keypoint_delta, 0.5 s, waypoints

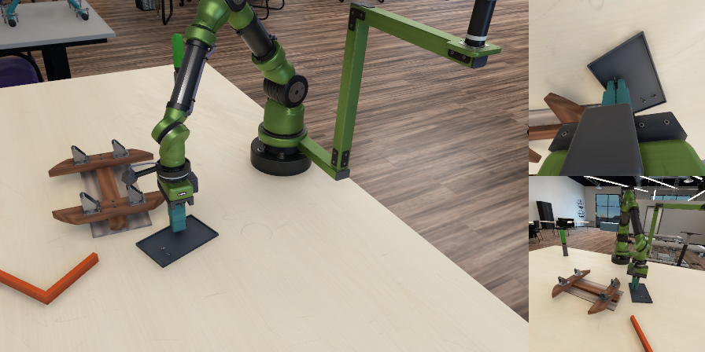R -167 650 822, 0 100 -1, 45 0 -89, 6. Camera 674, 2 54 84, 100 -3 0

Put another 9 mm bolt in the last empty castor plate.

R459425570397472479381472486
